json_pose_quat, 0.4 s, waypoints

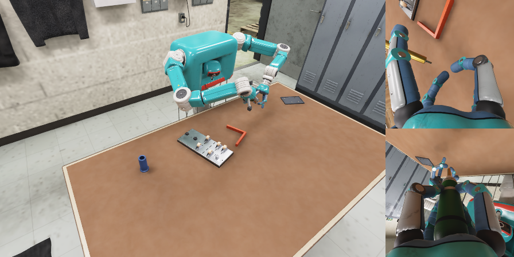R 470 -54 254, -22 73 -65, -97 -13 19, 28, tips 0 -21 122, 22 0 122, 0 20 123, -19 0 122. L 434 77 131, 16 -62 -77, -98 -4 -18, 9, tips 0 11 111, 83 0 118, 0 -11 111, -84 0 117. Base. Camera 1071 -954 895, -60 48 -65, 63 78 0
{"right": {"position": [0.470, -0.054, 0.254], "rotation": [0.205, -0.657, 0.627, 0.366], "gripper": 0.028, "thumb": [0.000, -0.021, 0.122], "index": [0.022, 0.000, 0.122], "middle": [0.000, 0.020, 0.123], "ring": [-0.019, 0.000, 0.122]}, "left": {"position": [0.434, 0.077, 0.131], "rotation": [0.168, 0.656, -0.673, 0.298], "gripper": 0.009, "thumb": [0.000, 0.011, 0.111], "index": [0.083, 0.000, 0.118], "middle": [0.000, -0.011, 0.111], "ring": [-0.084, 0.000, 0.117]}, "base": [0.000, 0.000, 0.000]}

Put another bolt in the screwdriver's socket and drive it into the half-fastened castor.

{"right": {"position": [0.474, -0.089, 0.256], "rotation": [0.196, -0.709, 0.602, 0.311], "gripper": 0.013, "thumb": [0.000, 0.010, 0.101], "index": [-0.021, -0.006, 0.085], "middle": [0.001, -0.021, 0.088], "ring": [0.021, -0.006, 0.089]}, "left": {"position": [0.403, 0.152, 0.083], "rotation": [0.195, 0.761, -0.568, 0.245], "gripper": 0.010, "thumb": [0.000, 0.012, 0.111], "index": [0.096, 0.000, 0.109], "middle": [0.000, -0.012, 0.111], "ring": [-0.096, 0.000, 0.109]}}
